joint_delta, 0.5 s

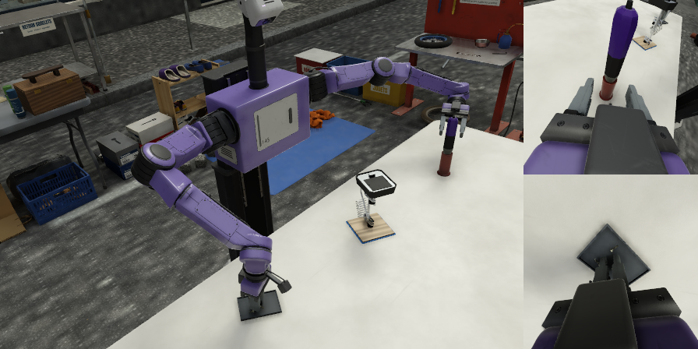R joints 127 62 23 100 -57 -72 -160, 449 -417 776, -9 -4 -100, -40 92 0, 11. L joints 101 72 38 39 47 -119 -78, 474 572 904, 36 -84 -41, -92 -40 0, 60. Torso joints 687. Base. Camera 1079 -856 1700, -65 52 -55, 67 74 -9

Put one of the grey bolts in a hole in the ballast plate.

R500499500499502499500489 L500500500500500499501500 B500500500
